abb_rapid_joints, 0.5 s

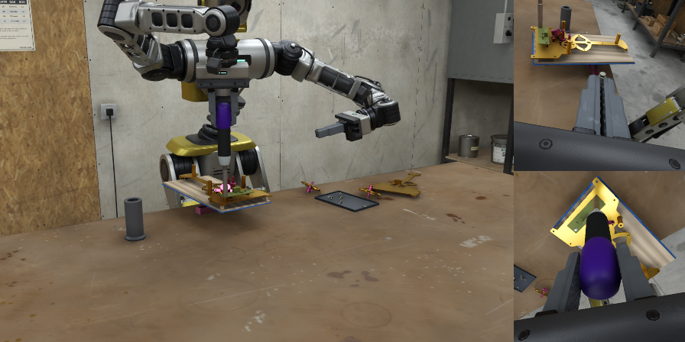R joints 118 34 -117 75 -59 90 57, 504 -216 264, -12 5 -99, -39 -92 0, 34. L joints 45 54 -54 95 -37 68 -86, 408 114 185, -17 -96 -21, -98 17 0, 2. Torso joints 373. Base. Camera 1568 -702 450, -85 46 -25, 47 88 -1
T_ROB_R: MoveAbsJ [118.2,34.3,-117.3,75.1,-58.8,90.3,57.3], vmax, fine, tool0;
T_ROB_R: g_MoveTo 33.8;
T_ROB_L: MoveAbsJ [45.0,54.4,-54.3,94.9,-37.1,67.7,-86.0], vmax, fine, tool0;
T_ROB_L: g_MoveTo 2.0;
Set_torso [373.1];
Set_base [0.0,0.0,0.0];

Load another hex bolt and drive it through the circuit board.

T_ROB_R: MoveAbsJ [121.1,36.7,-121.1,76.9,-55.0,85.3,86.2], vmax, fine, tool0;
T_ROB_R: g_MoveTo 24.3;
T_ROB_L: MoveAbsJ [44.9,54.5,-54.3,94.9,-37.1,67.7,-86.2], vmax, fine, tool0;
T_ROB_L: g_MoveTo 3.5;
Set_torso [374.5];
Set_base [0.1,-0.2,0.0];
